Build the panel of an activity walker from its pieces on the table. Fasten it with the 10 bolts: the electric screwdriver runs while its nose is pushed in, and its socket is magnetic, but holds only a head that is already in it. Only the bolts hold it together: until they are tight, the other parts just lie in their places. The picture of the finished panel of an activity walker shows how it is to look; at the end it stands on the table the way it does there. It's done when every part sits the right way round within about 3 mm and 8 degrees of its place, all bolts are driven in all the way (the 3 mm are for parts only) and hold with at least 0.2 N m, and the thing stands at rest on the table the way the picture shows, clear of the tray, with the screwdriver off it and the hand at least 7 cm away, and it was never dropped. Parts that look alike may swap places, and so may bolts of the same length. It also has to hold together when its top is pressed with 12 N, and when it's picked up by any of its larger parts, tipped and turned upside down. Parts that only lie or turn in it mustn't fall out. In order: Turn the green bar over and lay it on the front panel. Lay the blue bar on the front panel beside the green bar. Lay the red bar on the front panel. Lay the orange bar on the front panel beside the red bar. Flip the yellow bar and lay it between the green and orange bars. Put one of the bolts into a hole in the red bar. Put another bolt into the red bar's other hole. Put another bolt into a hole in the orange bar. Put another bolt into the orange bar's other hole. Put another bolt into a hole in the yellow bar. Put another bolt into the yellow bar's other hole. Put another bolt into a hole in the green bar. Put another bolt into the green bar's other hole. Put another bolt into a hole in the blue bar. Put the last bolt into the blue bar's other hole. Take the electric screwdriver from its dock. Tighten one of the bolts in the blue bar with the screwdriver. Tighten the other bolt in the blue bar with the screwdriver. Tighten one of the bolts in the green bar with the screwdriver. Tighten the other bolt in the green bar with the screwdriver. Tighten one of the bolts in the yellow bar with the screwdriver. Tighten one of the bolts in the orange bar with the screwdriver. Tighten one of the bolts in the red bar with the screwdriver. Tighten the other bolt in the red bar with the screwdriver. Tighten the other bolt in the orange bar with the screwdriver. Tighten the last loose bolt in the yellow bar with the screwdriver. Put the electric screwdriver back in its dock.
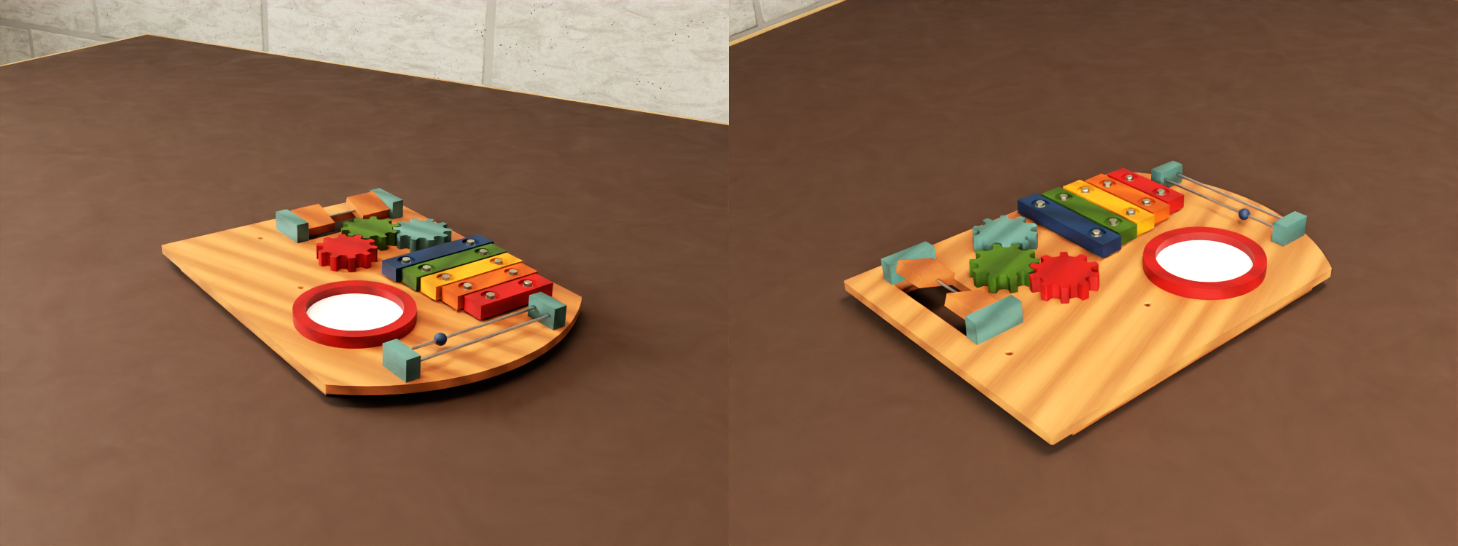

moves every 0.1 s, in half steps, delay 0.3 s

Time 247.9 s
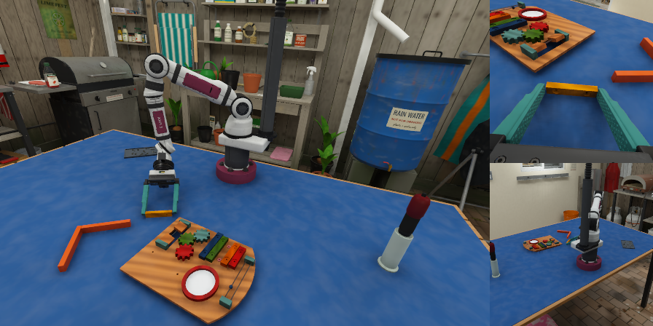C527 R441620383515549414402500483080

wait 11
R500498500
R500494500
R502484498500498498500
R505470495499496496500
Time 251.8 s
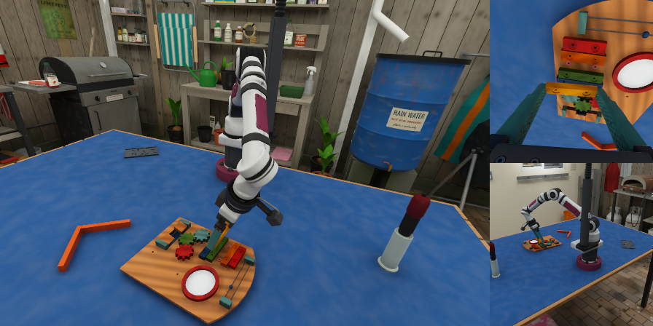C527 R492606350469591527454510412076

R502520498
R498514500
R498508500
hold
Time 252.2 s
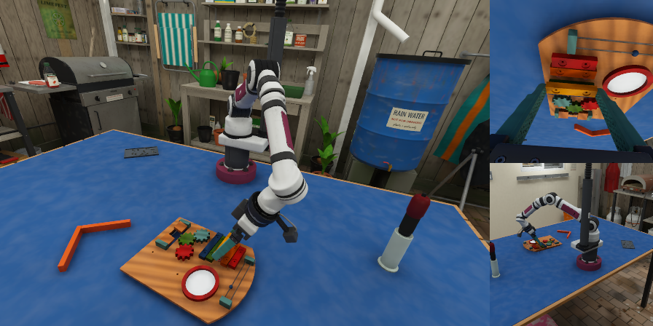C527 R495611347455587522456499410076

hold
hold
hold
hold
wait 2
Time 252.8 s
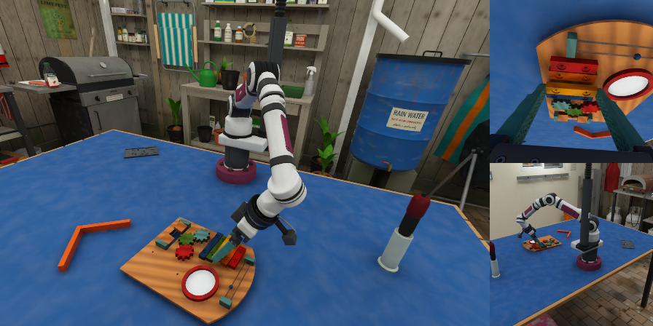C527 R495612347455587521456499410076

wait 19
R500502500
R500504500
R500508500
R500510500500500498500
R500510500
R500510500
R500510500
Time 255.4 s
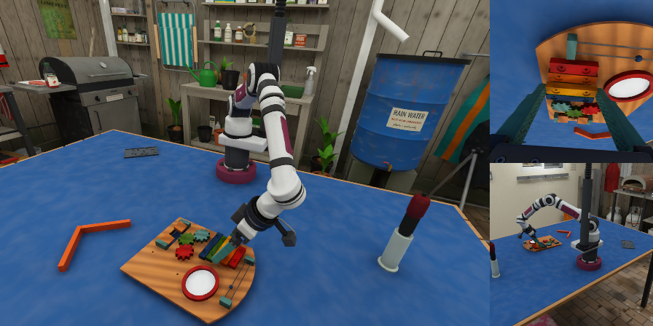C527 R495613347455587521456500410076

R500506500
R500504500
hold
hold
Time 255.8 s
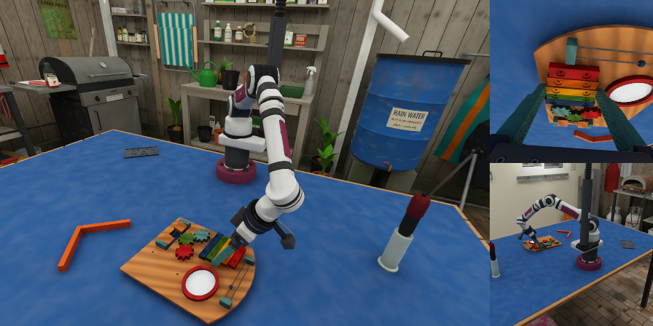C527 R495616347456587521456500410076

hold
hold
hold
R500500500500500500514
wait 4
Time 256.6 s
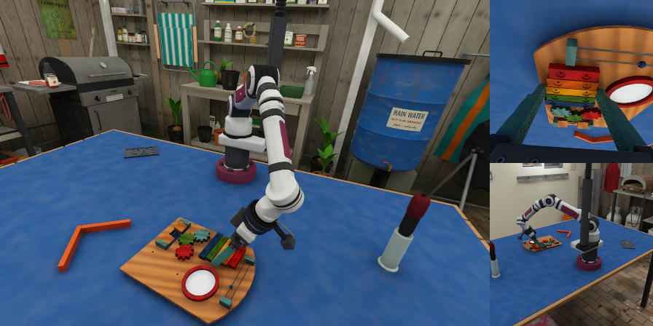C527 R495616347456587521456500410076

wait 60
R500496500
R500490500
R500480500
R497470505504502497497
R482466513507506493500
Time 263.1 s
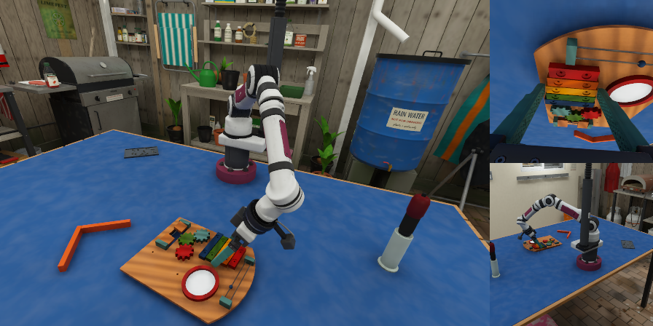C527 R495615347456587521456500410080

R465466523509510489493
R444474536512514484500
R432482546516518482496
R425488555515522478500
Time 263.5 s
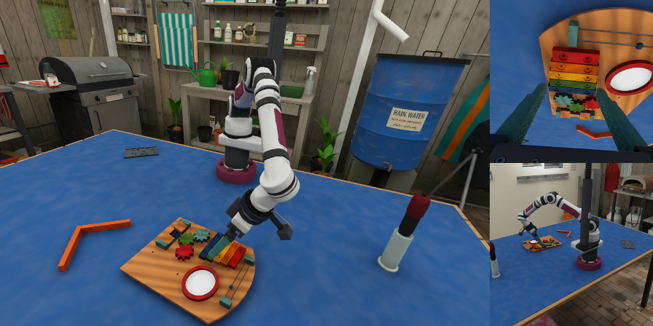C527 R492609349460588525454504411073

R423492559513524476496
R423494559511524474500
R426496561509524475496
R428498564507526475500
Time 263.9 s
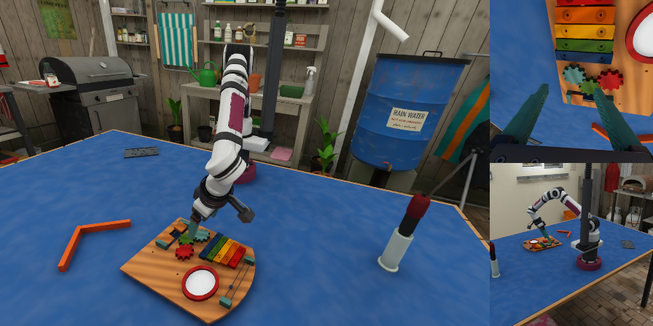C527 R477605359478590538444520420065

R428498566504528473496
R431498568500530474500
R433498568496530474497
R437498569493532477500
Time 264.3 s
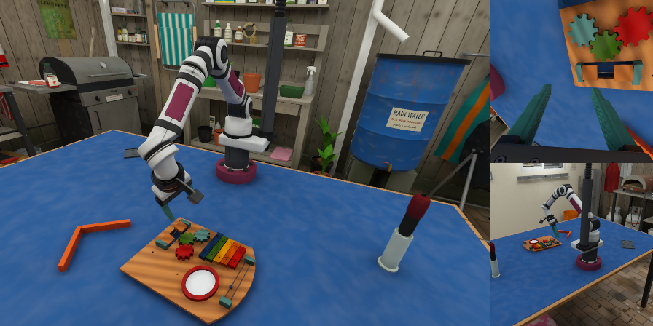C527 R461604373505590544435536433057

R439498569491532477496
R441500571489532477500
R441502571487534480496
R441502571483536482500
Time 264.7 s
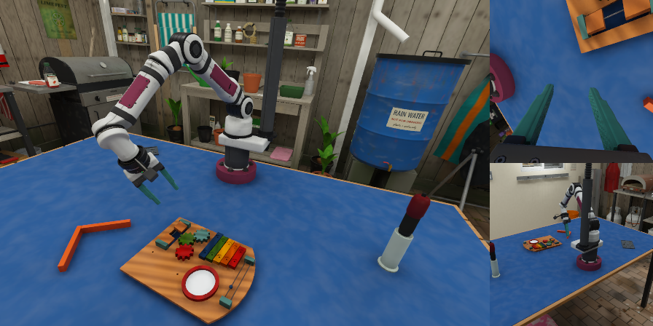C527 R447604387532588535429547447050

R443502572482536484496
R445504574480534489500
R445504574477534491496
R448502576477536493500
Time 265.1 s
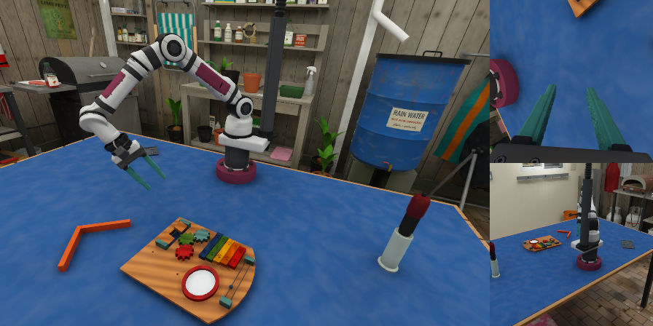C527 R434604403552584513425553460042

R448502578475536495496
R448506580474534500500
R451508581476534503496
R453508583477532507500
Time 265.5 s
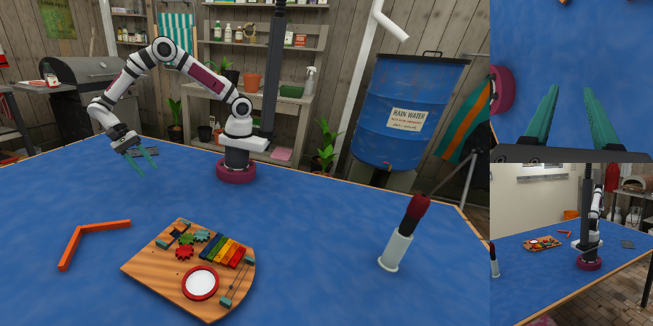C527 R422604419558580482419552472034

R453508585475532509497
R455508587476532513500
R458508589478532515496
R460510590480530519500
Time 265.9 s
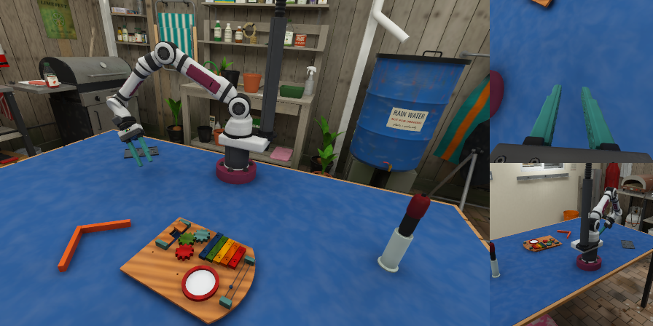C527 R411605437547575453412545484027

R462512592481530521496
R466512593483528523500
R469512595485528526495
R471514595488528528500
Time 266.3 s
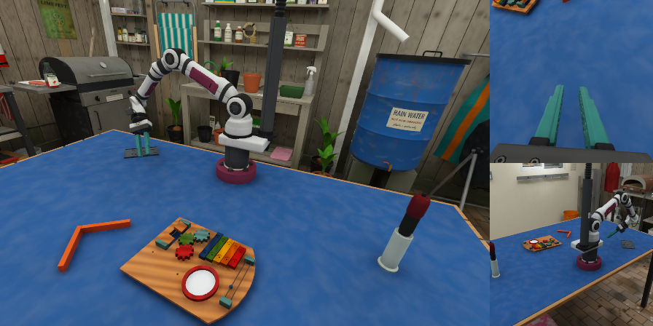C527 R402607456525569432405532498019

R472516593490526528500
R477518582493522525500
R485522567495518523497
R490524546498512516500
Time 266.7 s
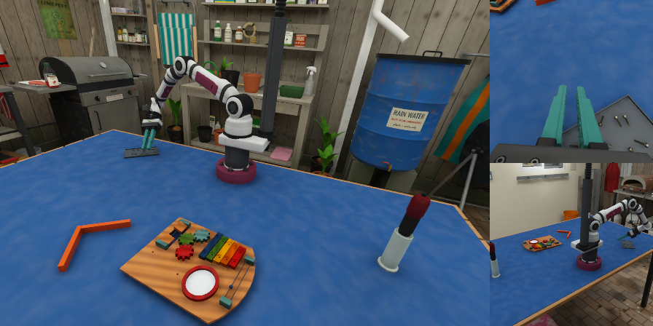C527 R396609477497562422402515516014

R492524527499506508500
R496520513501504504500
R498514502
hold
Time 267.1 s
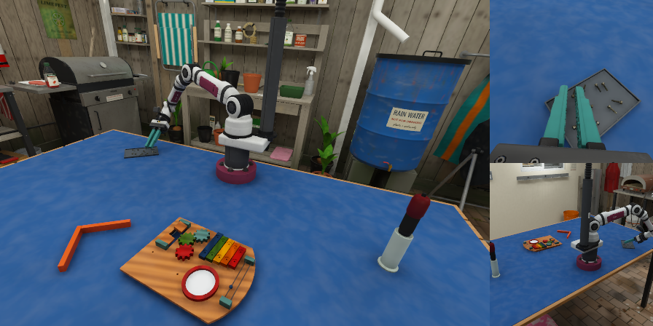C527 R393613490480557421403502526011

hold
hold
hold
hold
hold
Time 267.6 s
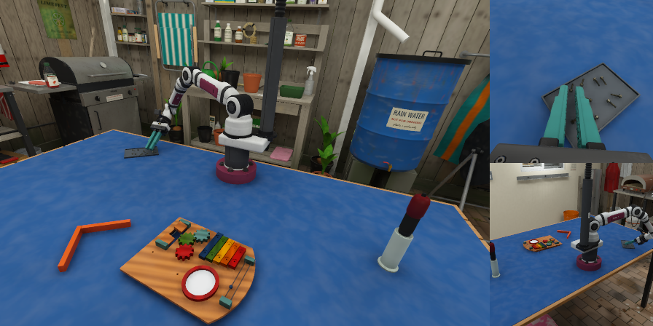C527 R392616490478557421404501527011

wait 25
R500502500500502500500
R499504496500506500500
R499508494500512500500
R497512490500518500500
R496514488500518500500
R497512490500514500500
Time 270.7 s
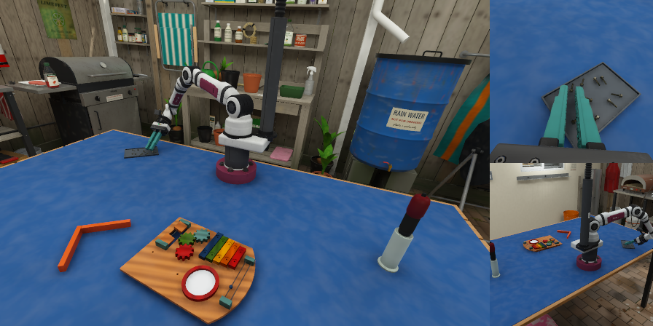C527 R392616490476557422404501529011

R497508492500510500500
R497504494
hold
R500502498
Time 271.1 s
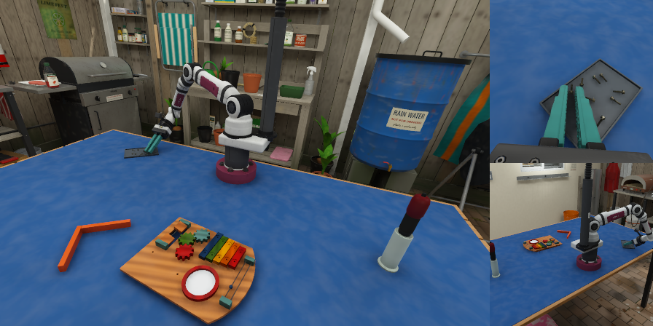C527 R391619488467557425409501541011

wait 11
R500502498500498500489
hold
hold
hold
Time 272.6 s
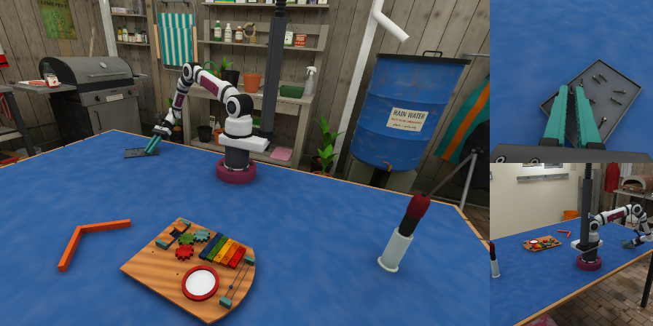C527 R391619487465557426410501543011

hold
hold
hold
hold
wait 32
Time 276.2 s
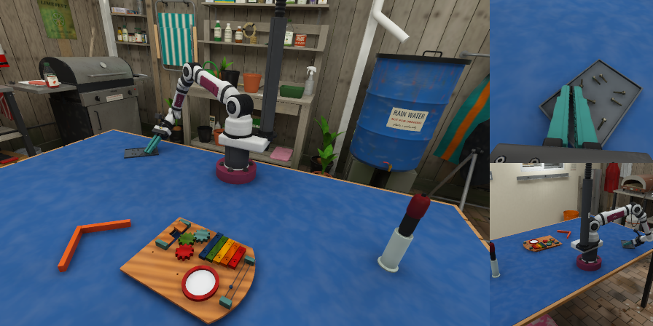C527 R391619487466557425409500542006

R500498500
R502490500
R503478490502496502500
R503468477505492505500
R506464457507482509500
R511466436508472513500
R519472417510464517500
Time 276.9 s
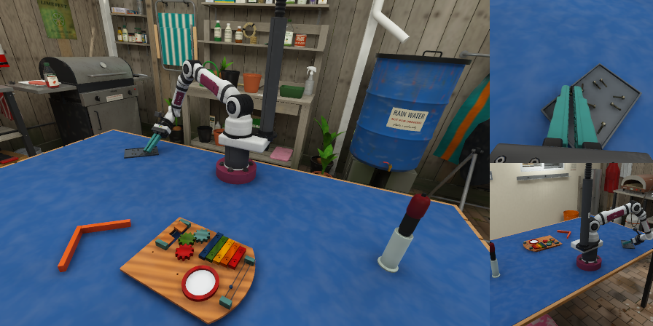C527 R391616485466558426409499541006

R524480406513458520500
R527484401513454520500
R529484399513452522500
R533484401511450525500
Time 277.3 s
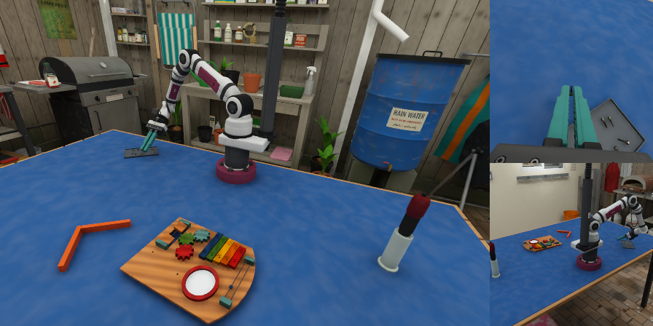C527 R394609470475561425403486520006

R537486402509448525500
R539488404509448525500
R542490406509448525500
R546490407508446527500
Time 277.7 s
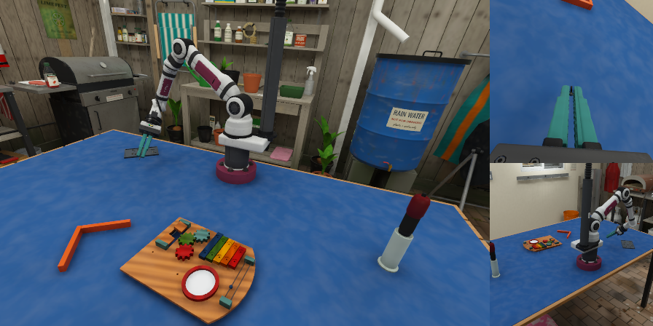C527 R401606449491566426407468483006

R548492407506444527500
R550494408504442528500
R552492410504440530500
R555492414502440530500
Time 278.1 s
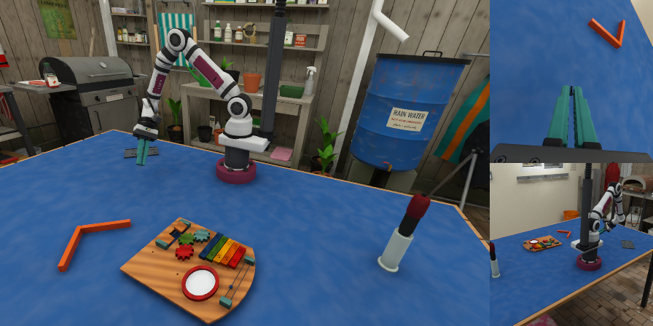C527 R410604428506572430429454447006

R555492416500440530500
R557494417498438529500
R558494419498438529500
R560494421496438531500
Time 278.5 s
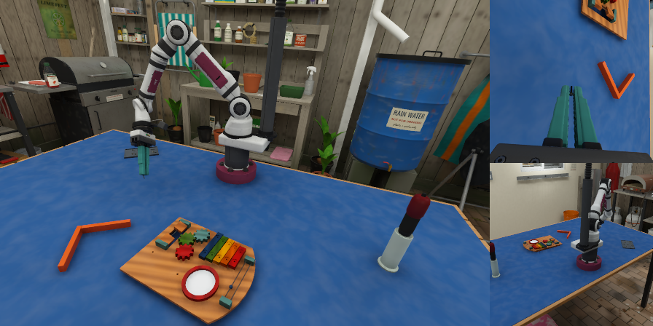C527 R422603409518577439470445422006

R564496423494438529500
R566496424492438529500
R567496426490438528500
R567498428490438528500
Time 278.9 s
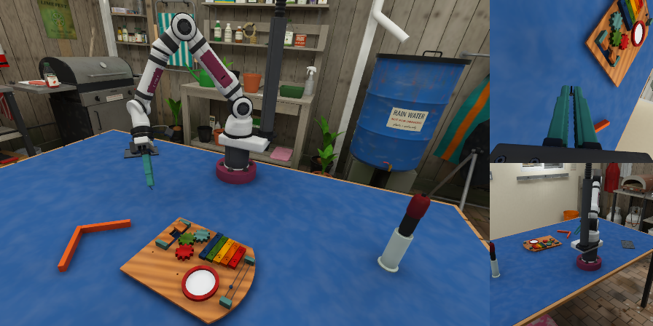C527 R435602392526582449520443420006

R569500432488438528500
R572500434486438528500
R572498434485438526500
R574500435485440526500
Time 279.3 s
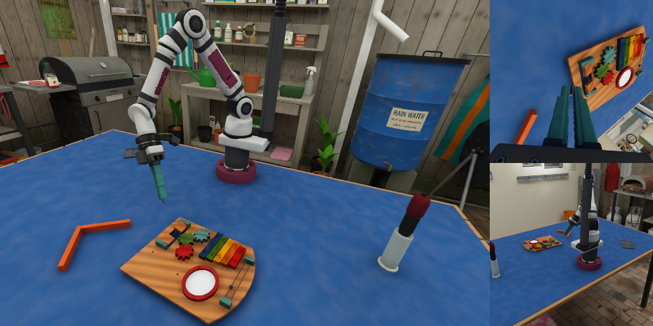C527 R449601376530585457565449443006

R578500437483440524500
R582502438483438524500
R583502440481438525500
R583502442479438525500
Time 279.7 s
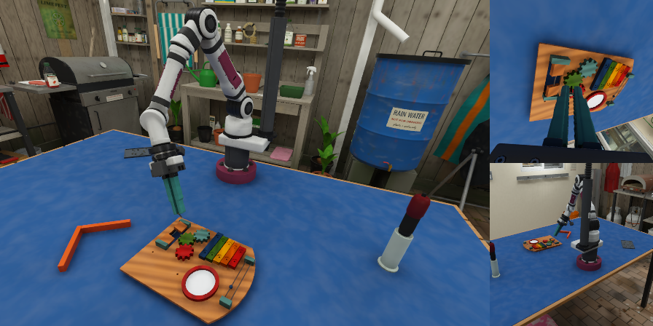C527 R466602362530588463591462484006

R585504446479440525500
R584508450481444523500
R579512457483448521500
R562518465486458514500
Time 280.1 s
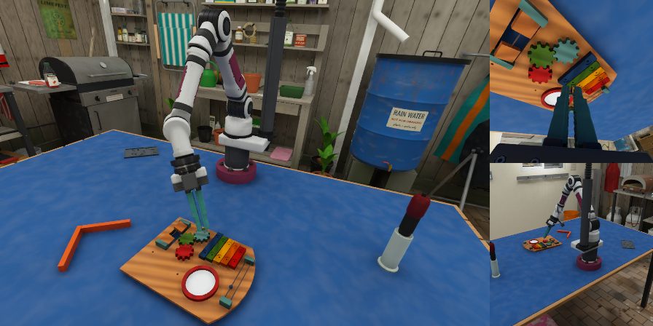C527 R484603350529589465593482531006

R543524476489470510500
R524526485493484505500
R509526493496494503500
R502518498
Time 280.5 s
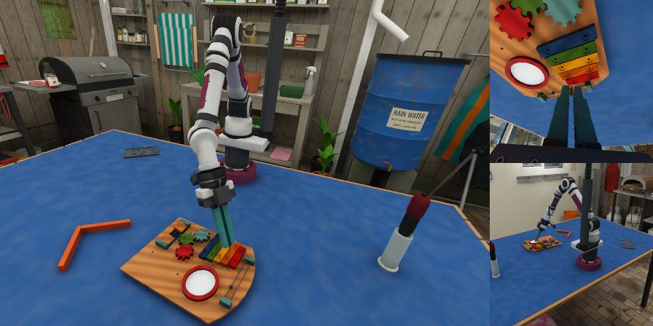C527 R498606342529589466578499562006

R502510498
hold
hold
hold
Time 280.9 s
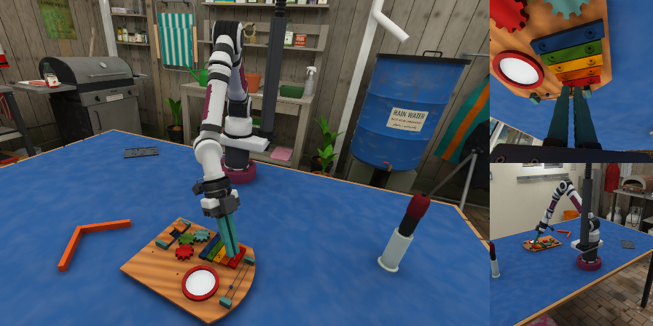C527 R501611340529589465575502566006

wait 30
R500504500
R500506500
R500506500
R500506500
R500506500
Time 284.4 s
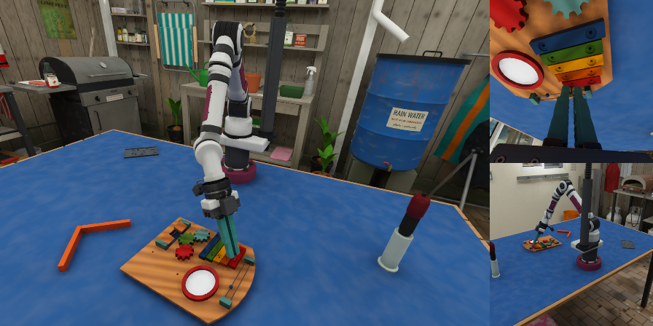C527 R501611340529589465575502566006

R500506500
hold
hold
hold
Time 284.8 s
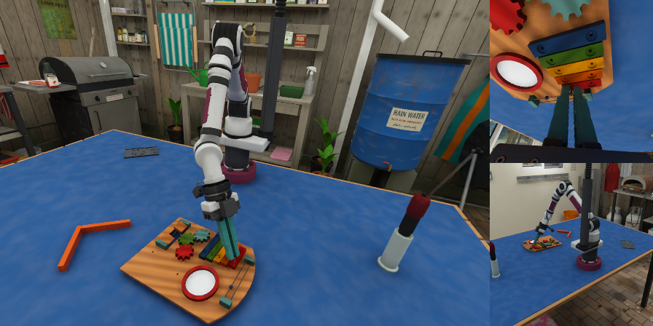C527 R501613340529589465575502566006

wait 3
R500504500
hold
R502502500
hold
hold
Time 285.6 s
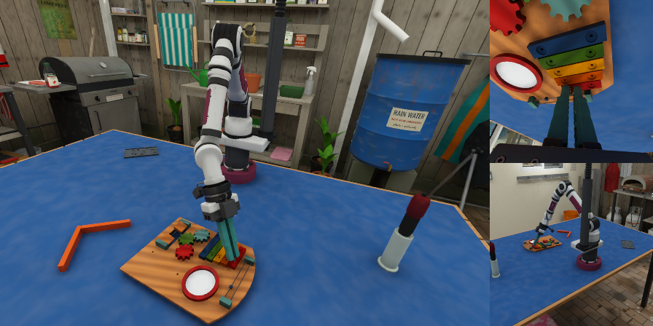C527 R501613340529589465575502566006

hold
R500500500500500500509
hold
R500500500500500500514
R500500500500500500504
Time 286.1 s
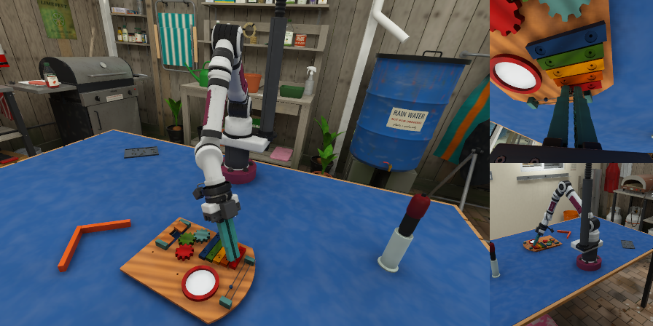C527 R501614340529589465575502566006

hold
hold
hold
hold
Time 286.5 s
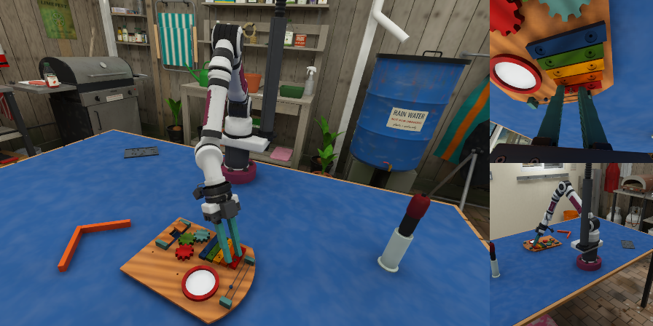C527 R501614340529589465575502566020

hold
hold
hold
hold
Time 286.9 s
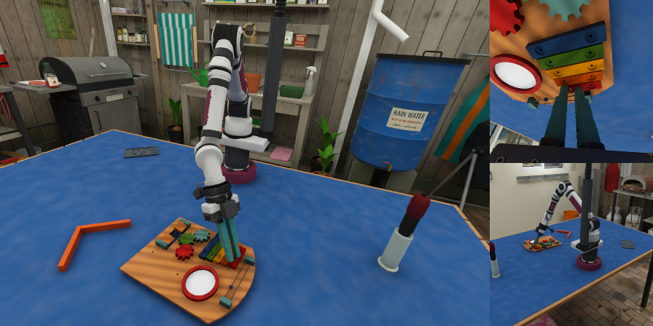C527 R501614340529589465575502566010

hold
hold
hold
hold
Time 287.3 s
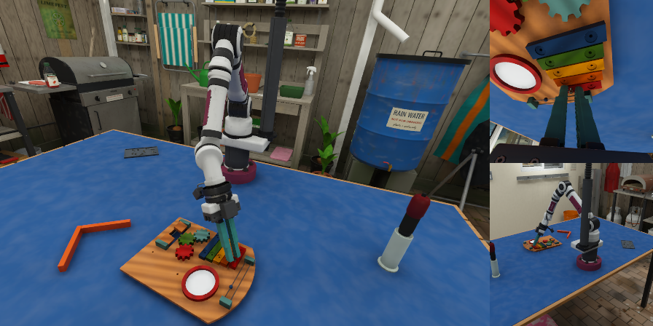C527 R501614340529589465575502566010

hold
hold
hold
hold
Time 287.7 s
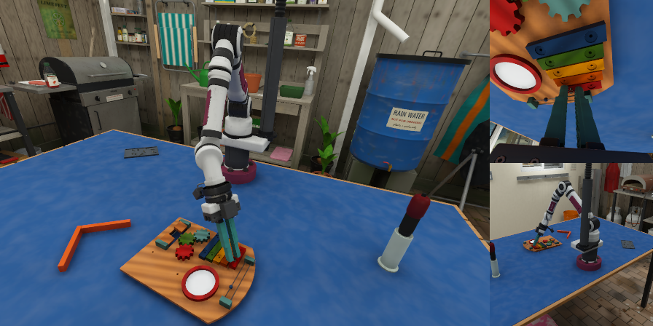C527 R501614340529589465575502566010

hold
hold
hold
hold
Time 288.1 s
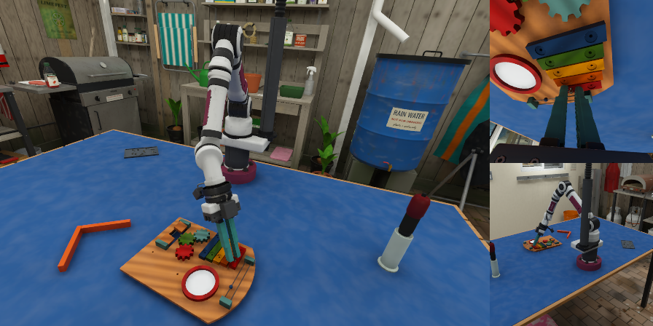C527 R501614340529589465575502566010

hold
hold
hold
hold
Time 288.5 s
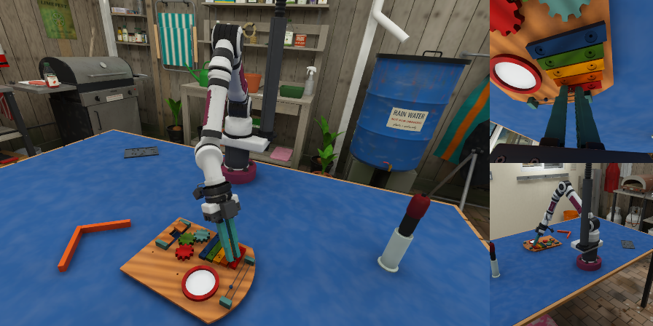C527 R501614340529589465575502566010

hold
hold
hold
hold
